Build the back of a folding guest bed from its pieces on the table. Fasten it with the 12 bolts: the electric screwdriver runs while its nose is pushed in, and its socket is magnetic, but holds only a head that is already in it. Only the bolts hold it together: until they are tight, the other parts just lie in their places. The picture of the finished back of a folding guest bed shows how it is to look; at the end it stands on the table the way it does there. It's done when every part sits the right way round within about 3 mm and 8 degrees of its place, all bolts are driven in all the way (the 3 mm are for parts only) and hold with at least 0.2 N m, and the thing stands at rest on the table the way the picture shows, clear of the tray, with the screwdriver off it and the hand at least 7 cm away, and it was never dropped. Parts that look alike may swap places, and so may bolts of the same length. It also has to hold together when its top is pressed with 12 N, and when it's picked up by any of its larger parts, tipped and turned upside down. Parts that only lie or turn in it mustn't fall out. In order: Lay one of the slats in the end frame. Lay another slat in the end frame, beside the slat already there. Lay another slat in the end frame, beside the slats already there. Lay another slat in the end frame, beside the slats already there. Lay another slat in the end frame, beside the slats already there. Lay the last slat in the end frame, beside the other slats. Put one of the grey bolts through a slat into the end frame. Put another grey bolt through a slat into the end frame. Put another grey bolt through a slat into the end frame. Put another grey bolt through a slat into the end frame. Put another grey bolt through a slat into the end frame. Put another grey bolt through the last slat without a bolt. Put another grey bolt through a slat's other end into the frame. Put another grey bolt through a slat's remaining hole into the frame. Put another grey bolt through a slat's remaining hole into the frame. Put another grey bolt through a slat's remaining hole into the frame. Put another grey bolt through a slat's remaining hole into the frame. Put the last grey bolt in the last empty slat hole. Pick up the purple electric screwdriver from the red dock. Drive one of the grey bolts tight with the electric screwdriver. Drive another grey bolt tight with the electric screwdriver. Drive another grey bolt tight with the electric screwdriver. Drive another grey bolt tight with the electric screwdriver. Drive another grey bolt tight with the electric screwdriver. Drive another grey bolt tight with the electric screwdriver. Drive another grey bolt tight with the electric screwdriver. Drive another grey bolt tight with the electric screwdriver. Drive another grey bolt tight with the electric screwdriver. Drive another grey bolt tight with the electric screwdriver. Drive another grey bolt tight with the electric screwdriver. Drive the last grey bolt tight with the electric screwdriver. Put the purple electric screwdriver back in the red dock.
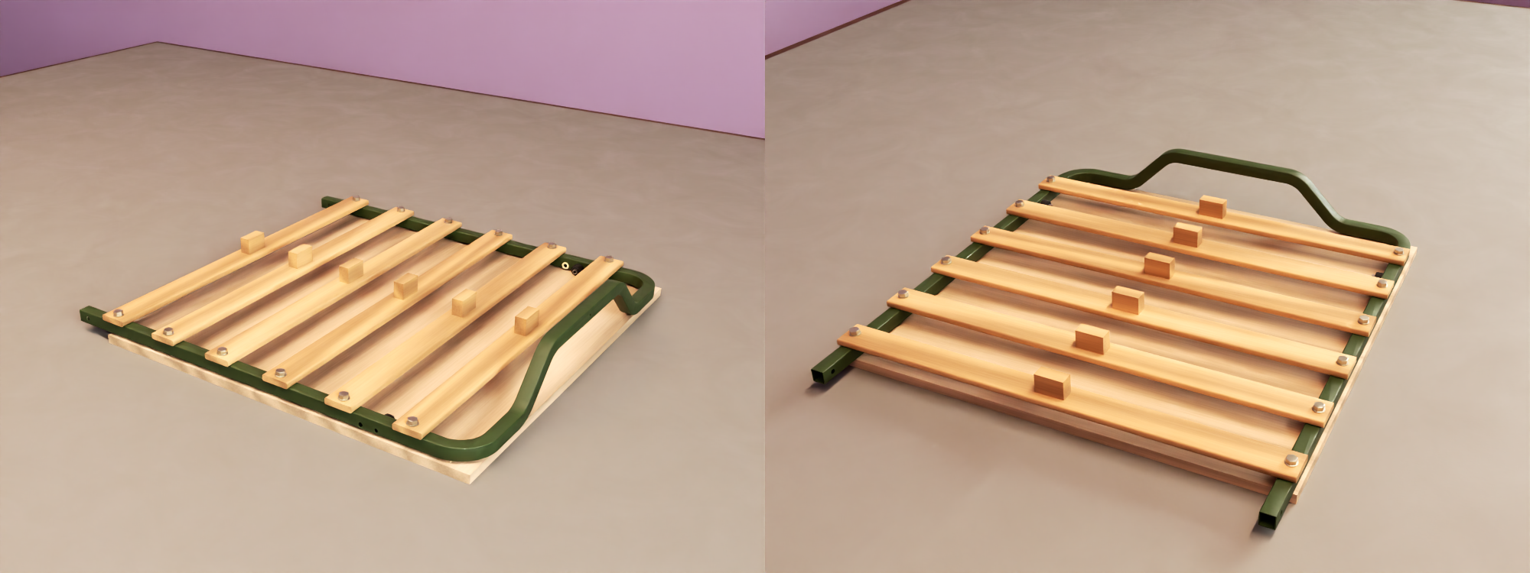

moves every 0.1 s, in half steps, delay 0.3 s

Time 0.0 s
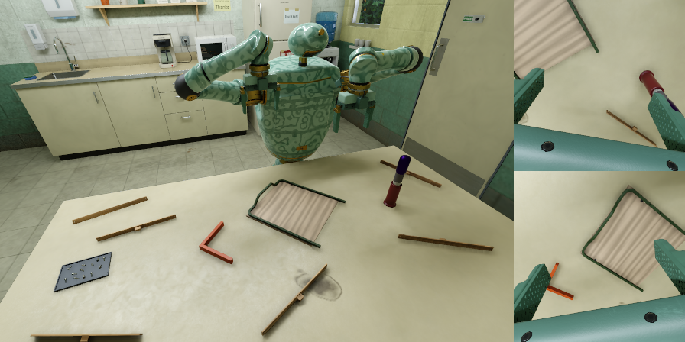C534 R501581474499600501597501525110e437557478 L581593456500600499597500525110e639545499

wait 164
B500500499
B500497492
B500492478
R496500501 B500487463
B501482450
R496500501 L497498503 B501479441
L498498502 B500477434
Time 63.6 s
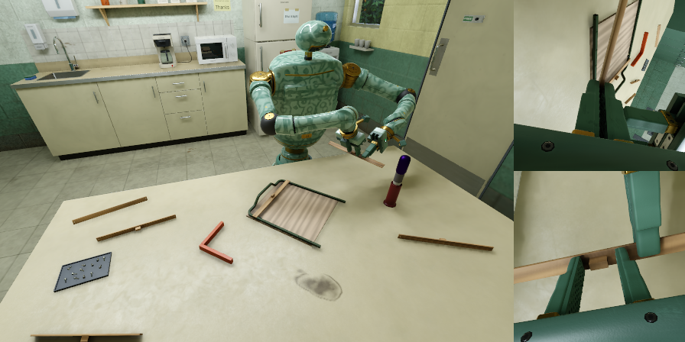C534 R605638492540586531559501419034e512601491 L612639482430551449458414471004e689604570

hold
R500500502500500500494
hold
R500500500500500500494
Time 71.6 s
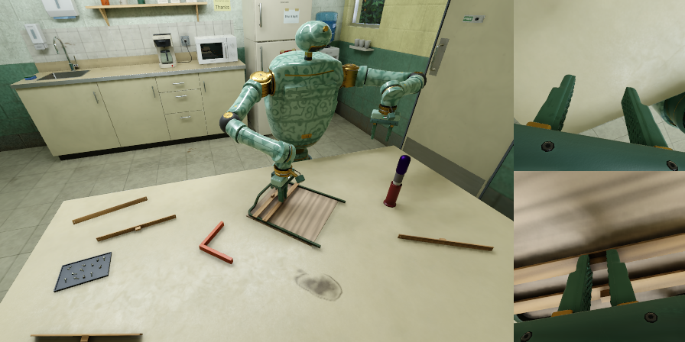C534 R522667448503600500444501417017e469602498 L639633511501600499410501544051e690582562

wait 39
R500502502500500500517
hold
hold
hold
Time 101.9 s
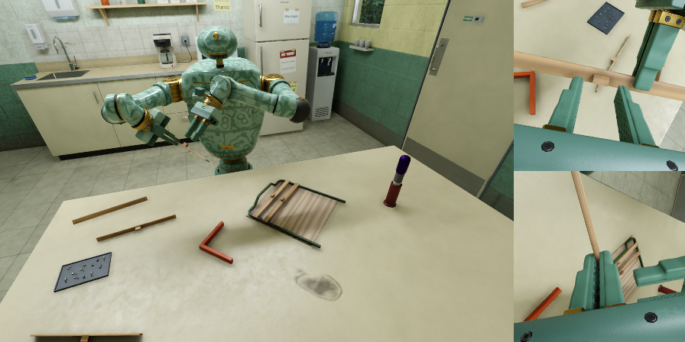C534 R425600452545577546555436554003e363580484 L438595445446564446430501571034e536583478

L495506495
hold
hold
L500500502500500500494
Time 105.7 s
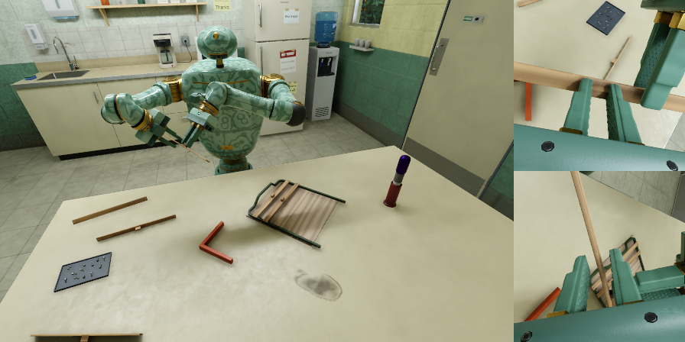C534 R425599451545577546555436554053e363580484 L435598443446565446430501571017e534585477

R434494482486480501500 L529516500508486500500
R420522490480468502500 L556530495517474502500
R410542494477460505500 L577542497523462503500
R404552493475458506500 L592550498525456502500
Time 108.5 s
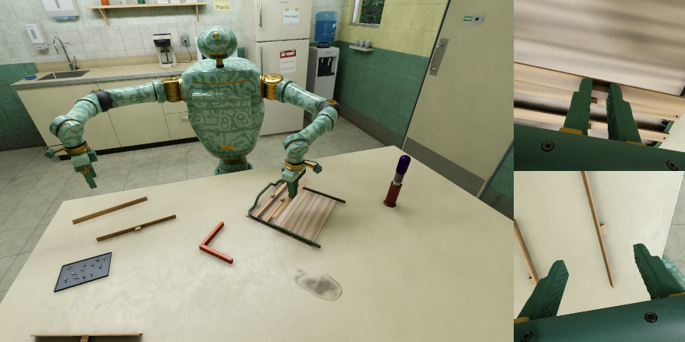C534 R340635442500600499451501587070e330578514 L531656441501600500443500418017e573593500

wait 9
L500510502
L500524502500498498500
L502536502
L503540503
L501534504
L500522502
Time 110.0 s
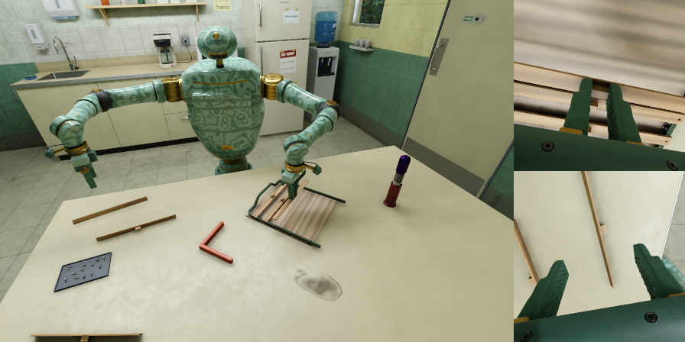C534 R340635442500600499451501587070e330578514 L531659441501600500444501417017e572595500

L500512502
hold
L500500500
hold
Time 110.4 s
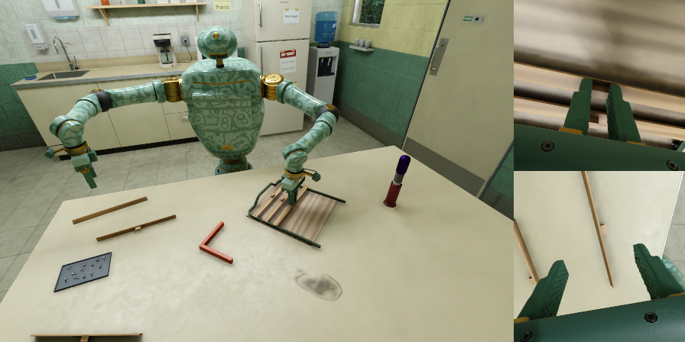C534 R340635442500600499451501587070e330578514 L531666442501600500444501417017e572598500

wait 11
L500500500
hold
hold
hold
hold
hold
hold
hold
hold
hold
L500498500
L502496500
L502496502
L502498502
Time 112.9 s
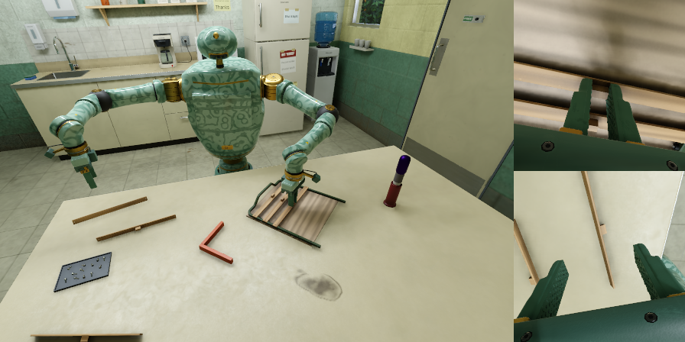C534 R340635442500600499451501587070e330578514 L531667442501600500444501417017e572598500

L502502502
hold
L500500500
hold
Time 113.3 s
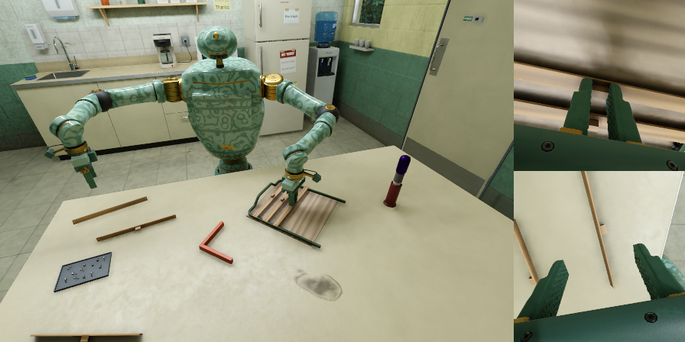C534 R340635442500600499451501587070e330578514 L532667442501600500444501417017e572598500

hold
hold
hold
L500502500
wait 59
L500502502500500500517
hold
hold
hold
hold
hold
hold
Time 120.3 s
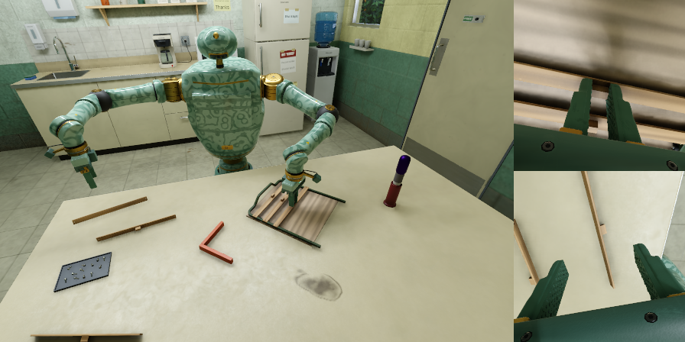C534 R340635442500600499451501587070e330578514 L532667441501600500444501417017e572598500

hold
R500498500500500500495
R498506498 L500498502
R493520497500500500495 L500494502
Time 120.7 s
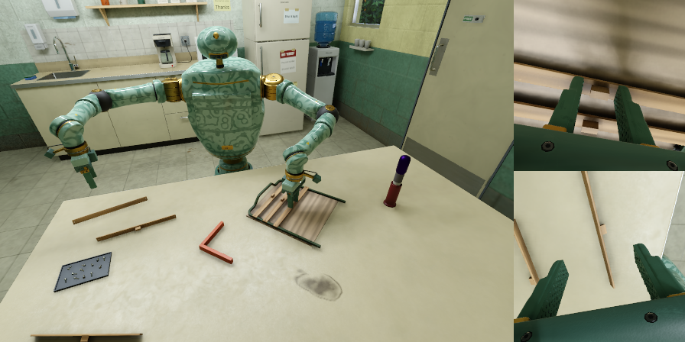C534 R340635442500600499451501587070e330578514 L532667442501600500444501417034e572598500

R488542492 L500482502
R484566485498500500495 L498466502
R481578482 L498448502
R480580484500500500495 L500432502
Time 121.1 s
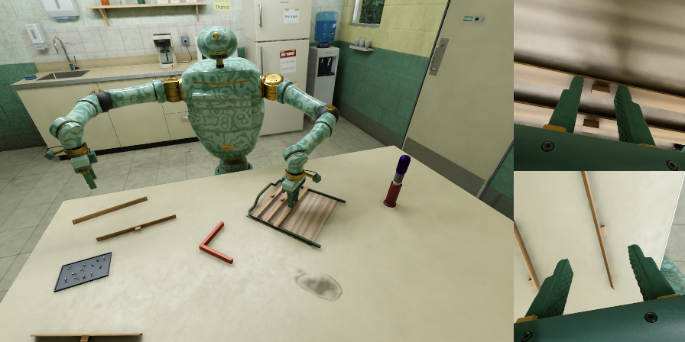C534 R339638441500600499451501587059e330580513 L532666442501600500444501417034e572597501

R480578486 L500430502
R481576488498500500495 L500440500
R484564491 L500460500
R491550496498498502495 L500482500
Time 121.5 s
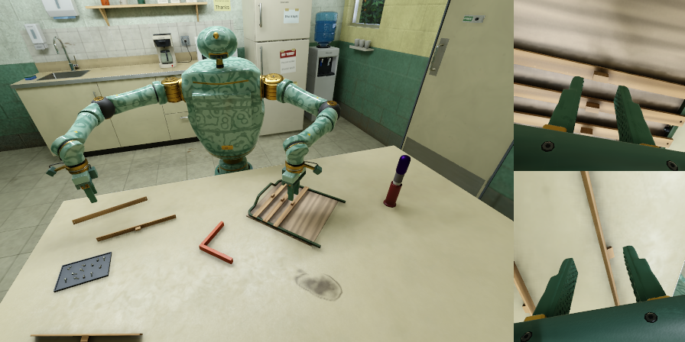C534 R335655438500600500451500587049e334587508 L532654442501600500444500417034e574591501

R496534499 L500494502
R498522500498500500495
R500512502
R500502502500500500495
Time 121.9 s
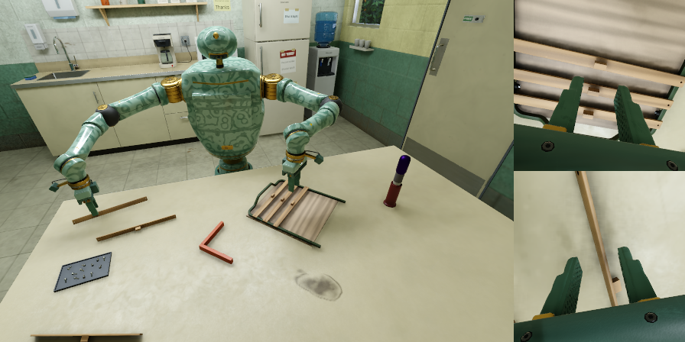C534 R332668436500600499450500587039e337593505 L532647442501600500444501417034e574589501

L500500500
R500498500500500500495
hold
R500500500498500500495
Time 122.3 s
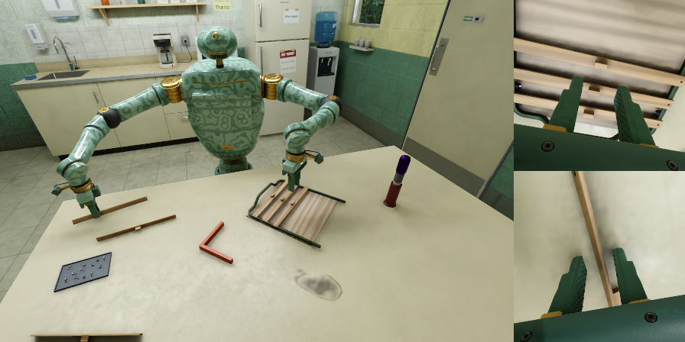C534 R332671436500600499450501587029e337594505 L532647442501600500444501417034e574589501

hold
R500498502500500500495
hold
R500498500500500500495
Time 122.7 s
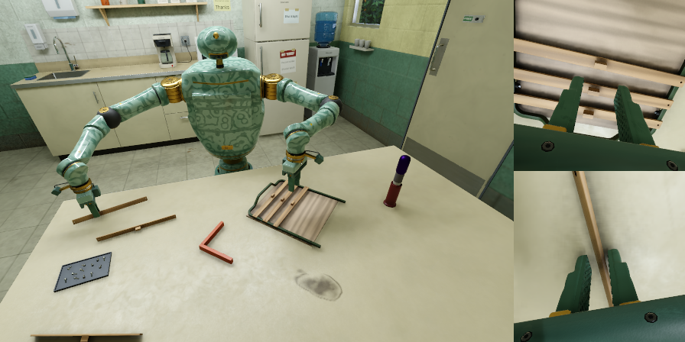C534 R332671436500600498450501587019e337594505 L532647442501600500444501417034e574589501

hold
R500500502500500500497
hold
R500500502500500500497
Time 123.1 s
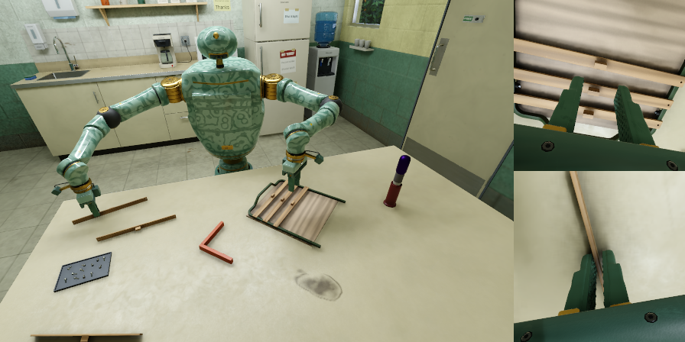C534 R332671436500600499450501587009e337594505 L532647442501600500444501417034e574589501

hold
hold
R500500502500500500505
hold
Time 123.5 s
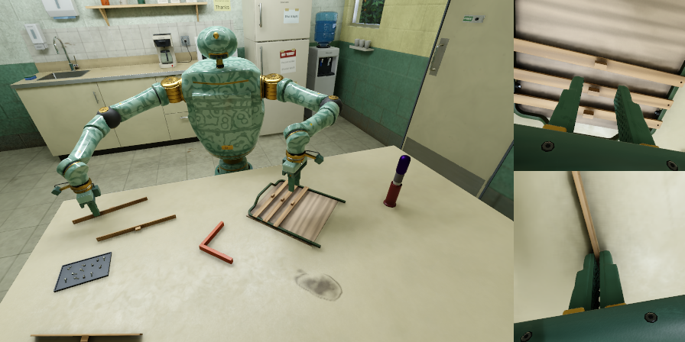C534 R332671436500600499450501587003e337594505 L532647442501600500444501417034e574589501

hold
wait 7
R500494500
R500484502
R505470503502502500500 L492496502500496500500
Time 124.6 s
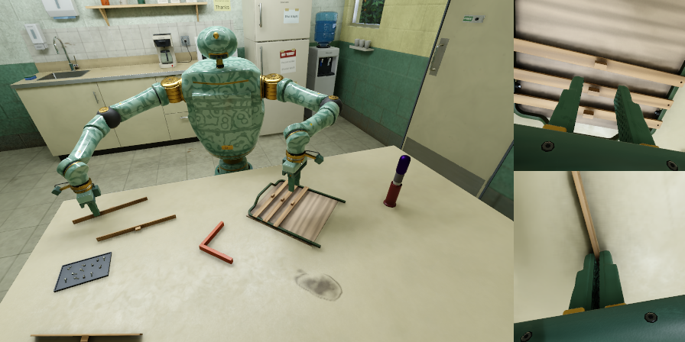C534 R332671436500600499450501587003e337594505 L532647442501600500444501417034e574589501

R509454504504504499500 L481492504498492502500
R526450506510510500500 L461488507499484506500
R554458510520522498500 L432478509499470513500
R581468512530530495500 L412472510498462517500
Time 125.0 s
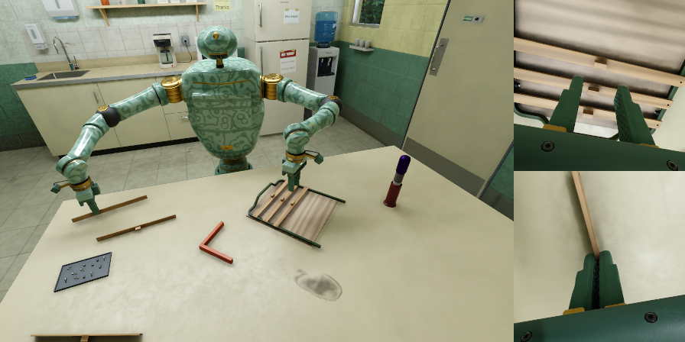C534 R333666436500600500451500587003e336591506 L531646442501600500446501416034e574588500

R597474519536534494500 L402470510498458519500
R604478525536538496500 L399468509498458519500
R603478528538540495500 L398468513498458519500
R602476526537540493500 L398468513499456521500
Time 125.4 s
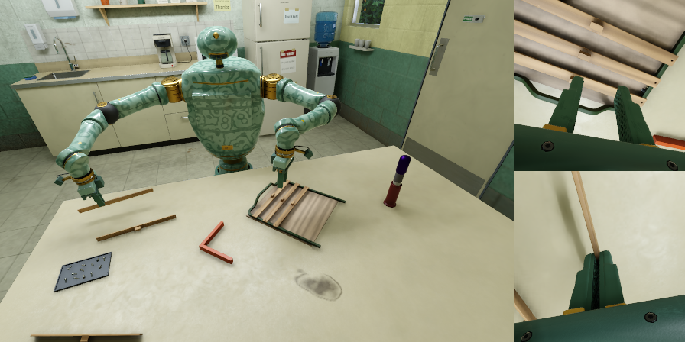C534 R346658439504599516467486593003e342588499 L515642444491600497467495406034e570586496

R610476522537538493500 L400470511499456521500
R615478519537538493500 L400470511498456519500
R615478519537538493500 L397470509498456519500
R611476518537540493500 L395470509497458521500
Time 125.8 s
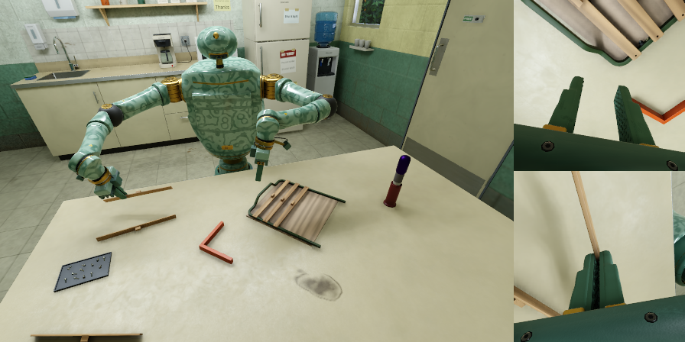C534 R368653444515591539494461592003e351588491 L492635446479597491502491400034e563584490

R606474515536540494500 L395470509497458521500
R606474515536538494500 L397470509498456519500
R608472516536538494500 L399468509498456519500
R604472515536538494500 L407474505498460519500
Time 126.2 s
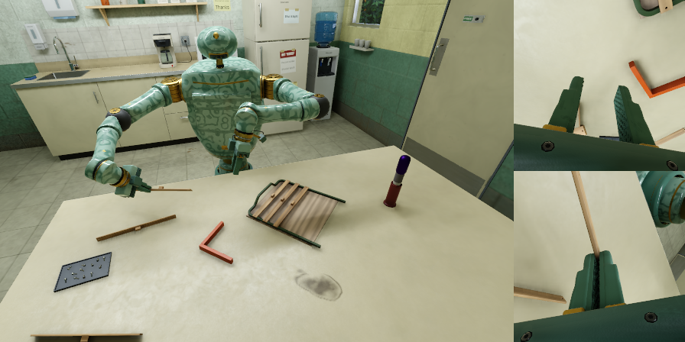C534 R393648448533576556518437575003e361592486 L469628449469593480535492407034e552581483

R596474515532536495500 L420488498497466515500
R579480513526528496500 L438508490496476511500
R551488507516518496500 L459530483497488507500
R528494504507510496500 L476538483
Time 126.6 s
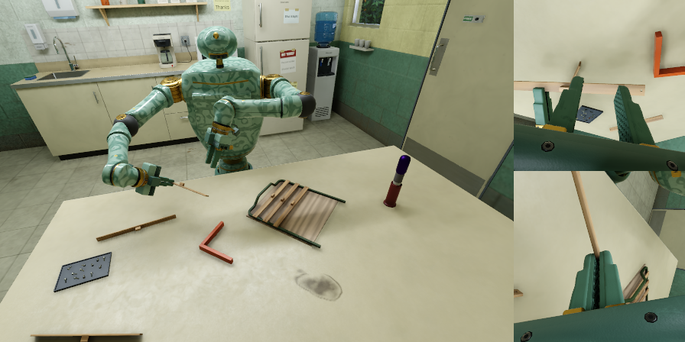C534 R417642451552558562533419548003e366598485 L448623450465588469563498422034e536577478

L487530487
L494518493
hold
hold
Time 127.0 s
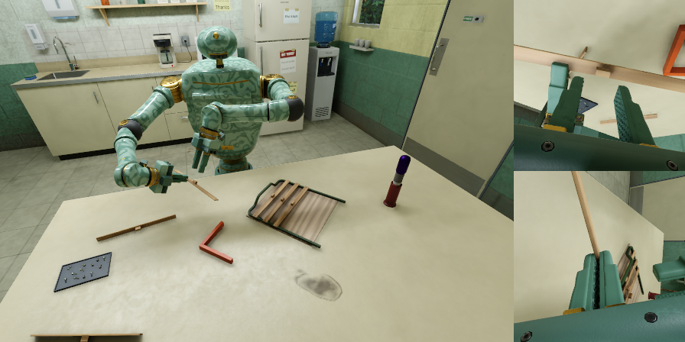C534 R427639452561550561536414535003e367602485 L439629447464587465569500428034e530582476

hold
hold
hold
hold
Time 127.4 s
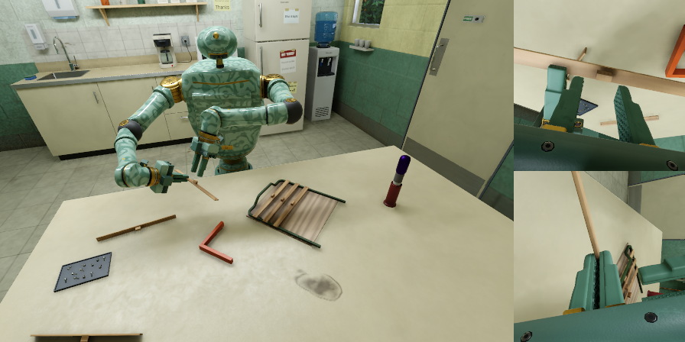C534 R426639452561551561536414535003e367602486 L439630446464586465569500428034e530582476

hold
L500498500500498500500
hold
L500500502
hold
L500502500
L499512494
L496522491
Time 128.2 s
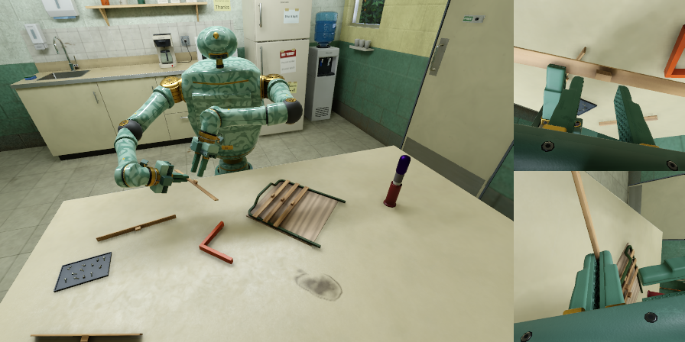C534 R426639452561551561536414535003e367602486 L439631446464586465570500429034e529582476

L493528487500500502500
L493526487
L494518491
L497508497
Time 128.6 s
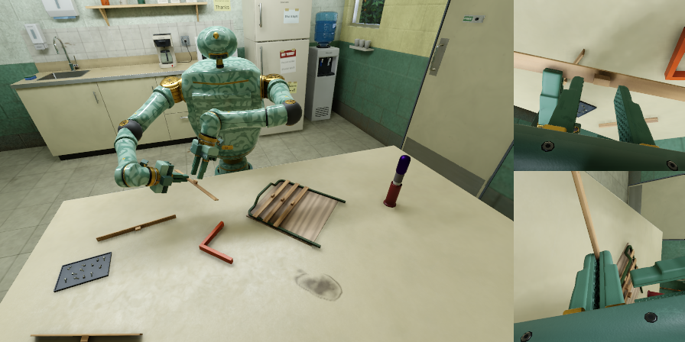C534 R426639452561551561536414535003e367602486 L438634444464586465570500428034e528586476

hold
hold
L500498502500500500494
hold
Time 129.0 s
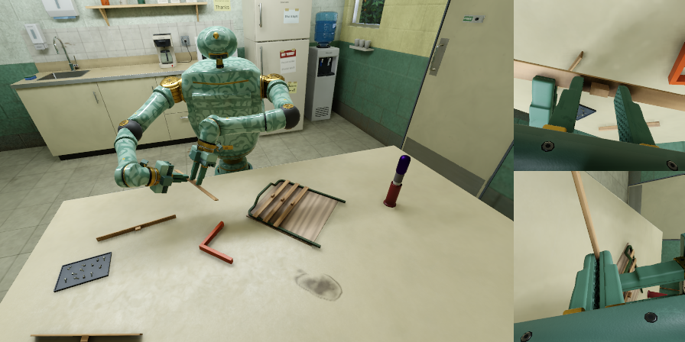C534 R426639452561551561536414535003e367602486 L437638443464586465570500428034e527588476

L500498500500500500494
hold
L500498502500500502494
hold
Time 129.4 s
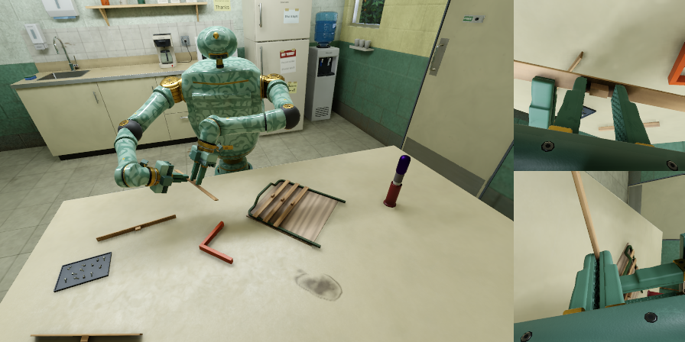C534 R426639452561551561536414535003e367602486 L437638443464586465570500428021e527588476

L500500500500500500494
hold
hold
hold
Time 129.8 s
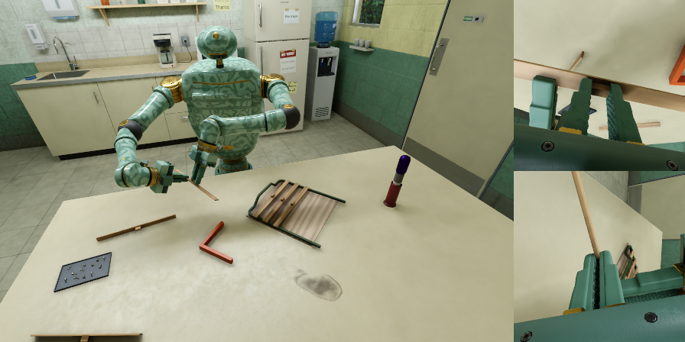C534 R426639452561551561536414535003e367602486 L437638443463586465570501428017e528588476

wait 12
R500498502500500500517
hold
hold
hold
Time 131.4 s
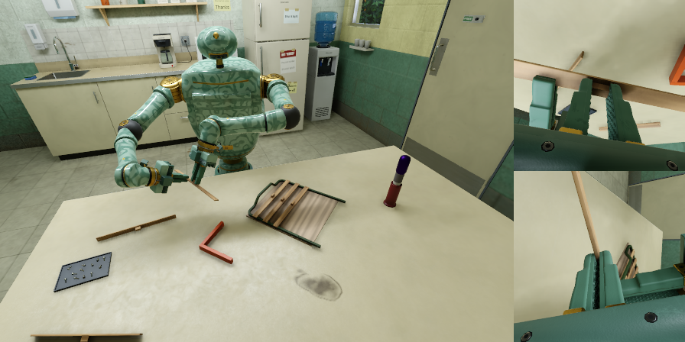C534 R426639452561551561536414535003e367602486 L437638443463586466570501428017e528588476

hold
L500498502
R500498500500500500530
R492494494
R482486486
R469478480495494503500 L504498501500498500500
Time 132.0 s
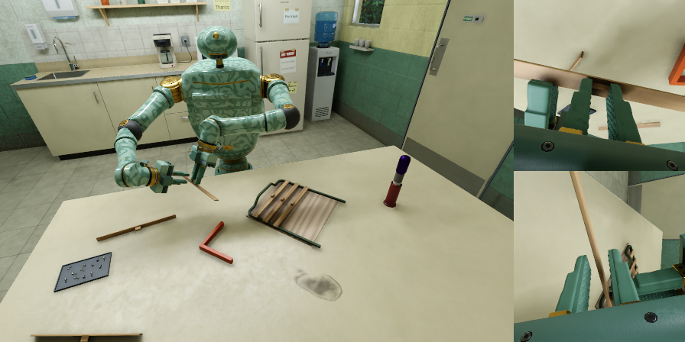C534 R426639452561551561536414535020e367602485 L437638443463586465570501428017e528588476

R459474481487488505500 L510498500502496500500
R455478500471476509500 L534502496506486501500
R453488527456464514500 L560506494508472500500e538486506
R454496543449456518500 L583506495513460501500
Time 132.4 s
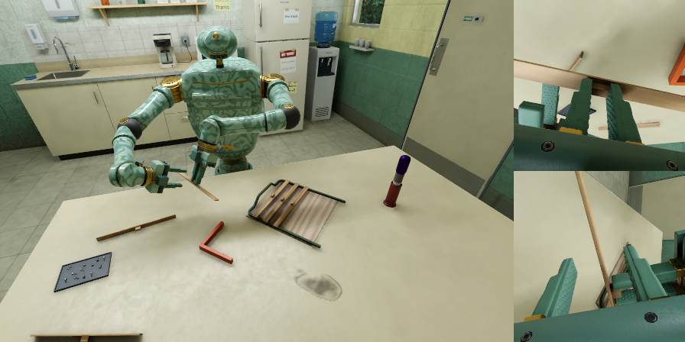C534 R421636449558553561536415539050e368596483 L438638443464586465571501429017e528588476

R458498551445454519500 L601508493516454500500
R458500551443452519500 L609512492518450500500
R455498547442450517500 L607512494518450500500
R455498547445452519500 L606512496518450500500
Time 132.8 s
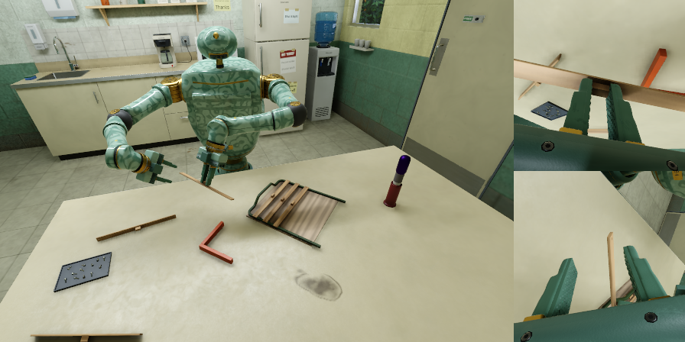C534 R411634454535578552528438573050e354588490 L452639441471589464585507448017e540585479

R458494549447454518500 L606512496518448500500
R464494541454460515500 L604512497519448502500
R474494529466470512500 L601512495516450500500
R485496516481482506500 L603512495518450500500
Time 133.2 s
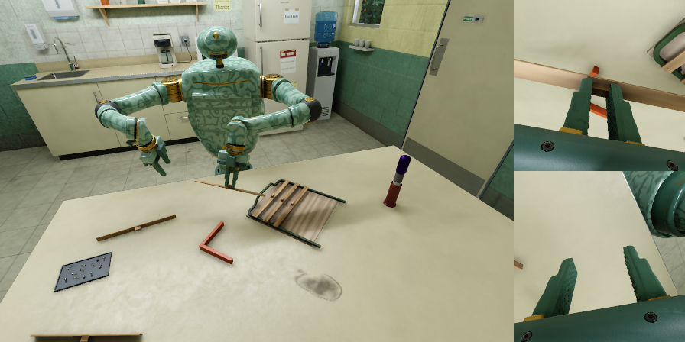C534 R401634465508597521502479598050e339583501 L476642439483593468598513485017e553583484

L606510496518450500500
L608508496516450500500
R500500502500500502500 L608508496516450500500
L606510496519450502500
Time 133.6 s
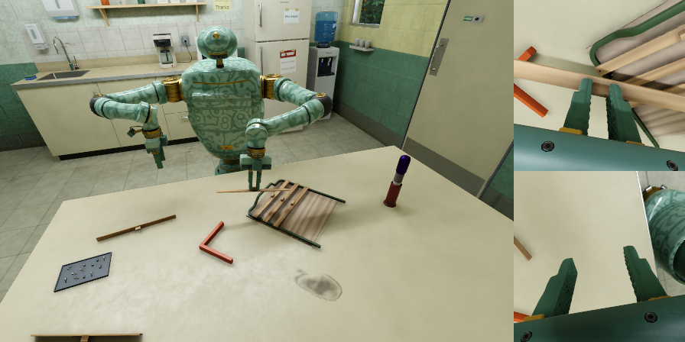C534 R396633470500600499484501599050e334581507 L499645438493597477596513526017e564582491

L604512497518450500500
L598516498516452500500
L590518500515456501500
L566524501510468500500
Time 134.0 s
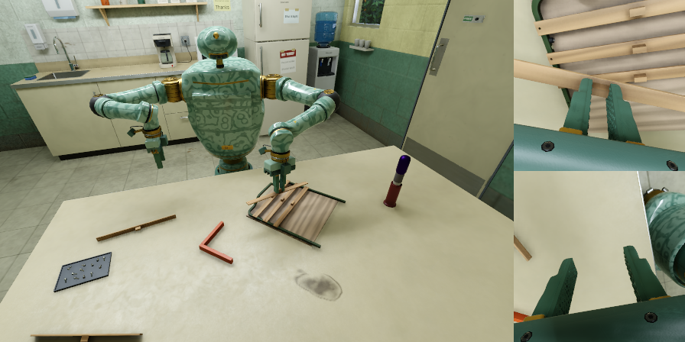C534 R396633470499600499484501599050e335581507 L523647437499599489578508562017e571581497

L539528499506482499500
L518524498502492500500
L504514499
R500498502 L500506500
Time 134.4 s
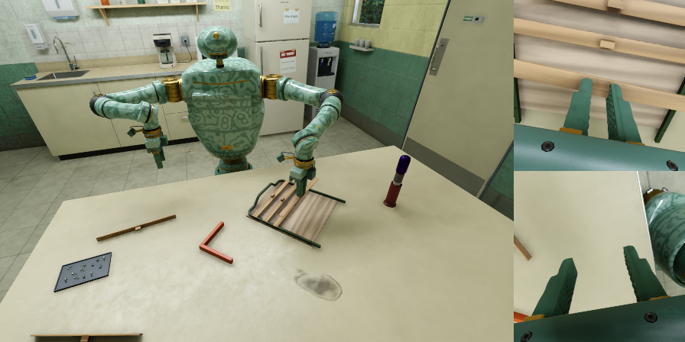C534 R396633470499600499484501599050e335581506 L540652436500600499557501582017e573583499

hold
hold
hold
hold
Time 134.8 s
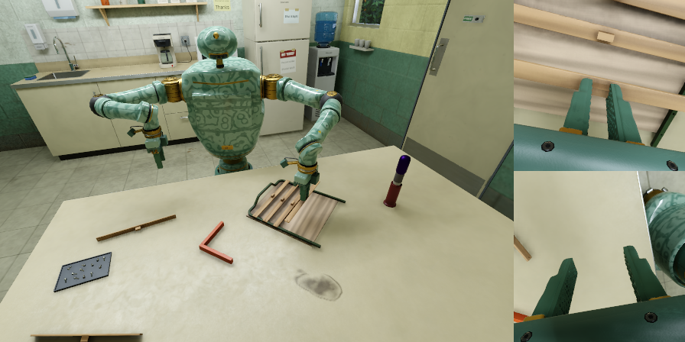C534 R396633470499600499484500599050e335581506 L541655436500600499556501583017e573584499

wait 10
L498504502
L498516500
L498530498
L499540496500498500500
L499538494
L498528498
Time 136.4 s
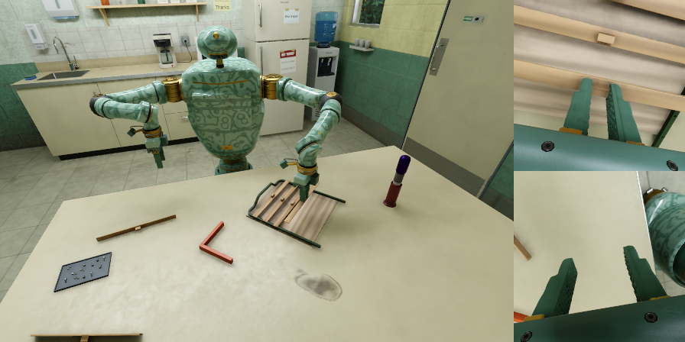C534 R396633470499600499484501599050e335581506 L541658436500600499556501583017e573586499

L498518500
L500510500
L500504500
hold
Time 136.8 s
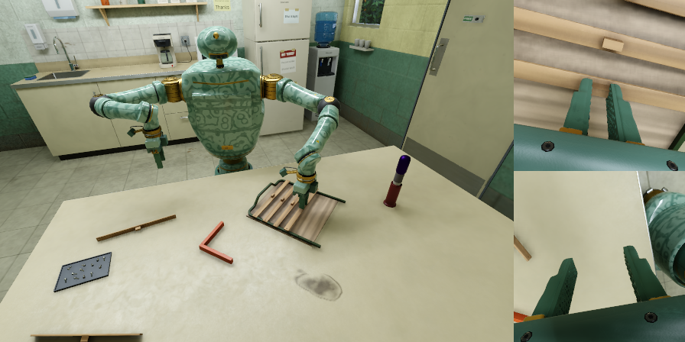C534 R396633470499600499484500599050e335581506 L541665435500600499555500584017e571589497

hold
hold
hold
hold
